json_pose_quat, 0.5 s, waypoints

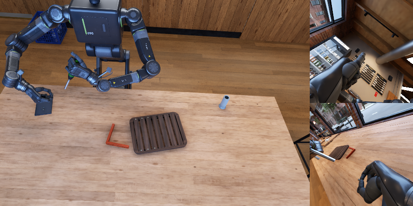R 435 -220 894, -44 74 -50, 90 37 -24, 0, tips 18 41 106, 19 53 108, 6 45 63, -10 43 56, -22 42 51. L 362 -74 1138, -75 -60 29, -63 50 -59, 0, tips 65 -95 79, 22 -36 70, 5 -32 67, -11 -28 61, -28 -39 73. Base. Camera 1212 330 1881, -61 3 -79, -2 100 6
{"right": {"position": [0.435, -0.220, 0.894], "rotation": [0.466, -0.529, -0.685, -0.184], "gripper": 0.000, "thumb": [0.018, 0.041, 0.106], "index": [0.019, 0.053, 0.108], "middle": [0.006, 0.045, 0.063], "ring": [-0.010, 0.043, 0.056], "little": [-0.022, 0.042, 0.051]}, "left": {"position": [0.362, -0.074, 1.138], "rotation": [0.630, 0.001, -0.594, 0.500], "gripper": 0.000, "thumb": [0.065, -0.095, 0.079], "index": [0.022, -0.036, 0.070], "middle": [0.005, -0.032, 0.067], "ring": [-0.011, -0.028, 0.061], "little": [-0.028, -0.039, 0.073]}, "base": [0.000, 0.000, 0.000]}

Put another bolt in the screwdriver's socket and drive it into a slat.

{"right": {"position": [0.444, -0.173, 0.918], "rotation": [0.544, -0.412, -0.705, -0.195], "thumb": [0.019, 0.045, 0.103], "index": [0.020, 0.048, 0.104], "middle": [0.006, 0.045, 0.064], "ring": [-0.010, 0.042, 0.056]}, "left": {"position": [0.358, -0.078, 1.140], "rotation": [0.629, -0.001, -0.599, 0.496], "thumb": [0.064, -0.095, 0.079], "index": [0.022, -0.039, 0.065], "middle": [0.005, -0.035, 0.060], "ring": [-0.012, -0.030, 0.057], "little": [-0.028, -0.039, 0.070]}, "base": [0.000, 0.000, -0.001]}
